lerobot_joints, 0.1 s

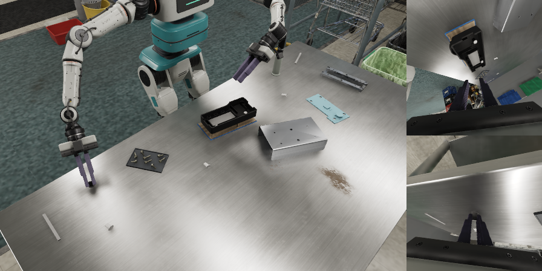R joints 65 84 -116 53 17 18 -89, 434 -787 782, 70 -25 -67, 34 94 0, 13. L joints 81 25 -87 78 127 -52 97, 512 -79 953, -8 -80 -60, 89 -33 31, 32. Torso joints 342. Base. Camera 1236 -992 1745, -51 50 -70, 69 72 1
{"right_j1.pos": 65.5, "right_j2.pos": 84.1, "right_j3.pos": -115.7, "right_j4.pos": 52.6, "right_j5.pos": 17.3, "right_j6.pos": 18.4, "right_j7.pos": -88.9, "right_grip.pos": 10, "left_j1.pos": 81.4, "left_j2.pos": 24.9, "left_j3.pos": -87.4, "left_j4.pos": 77.7, "left_j5.pos": 126.5, "left_j6.pos": -52.1, "left_j7.pos": 97.4, "left_grip.pos": 25, "t1.pos": 342.0, "forward.pos": 0.0, "left.pos": 0.0, "turn_left.pos": 0.0}

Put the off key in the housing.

{"right_j1.pos": 65.8, "right_j2.pos": 84.3, "right_j3.pos": -115.8, "right_j4.pos": 52.8, "right_j5.pos": 16.8, "right_j6.pos": 18.3, "right_j7.pos": -88.4, "right_grip.pos": 7, "left_j1.pos": 81.4, "left_j2.pos": 24.9, "left_j3.pos": -87.3, "left_j4.pos": 77.7, "left_j5.pos": 126.5, "left_j6.pos": -52.1, "left_j7.pos": 97.4, "left_grip.pos": 25, "t1.pos": 342.0, "forward.pos": 0.0, "left.pos": 0.0, "turn_left.pos": 0.0}
